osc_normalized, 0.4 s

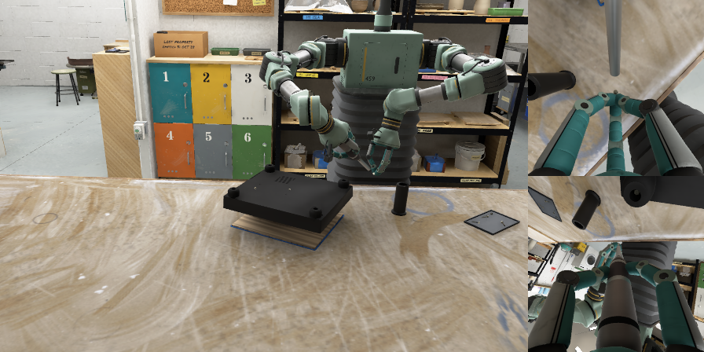R 496 -158 207, -49 61 -62, -80 -59 5, 23, tips 0 -17 145, 22 11 147, -14 7 145. L 402 -49 99, 18 -22 -96, -37 -92 14, 0, tips 0 3 145, 4 -2 145, -6 -4 147. Base. Camera 1805 -383 641, -93 -3 -38, -4 100 1

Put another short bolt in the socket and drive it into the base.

[-0.044, 0.083, -0.108, -0.001, 0.079, -0.015, 0.69, 0.000, 0.000, 0.000, 0.000, 0.000, 0.000, 0.000, 0.000, 0.000, 0.000, 0.000, 0.000, 0.000, 0.000, 0.000, 0.29, 0.000, 0.000, 0.000, 0.000, 0.000, 0.000, 0.000, 0.000, 0.000, 0.000, 0.000, 0.000]
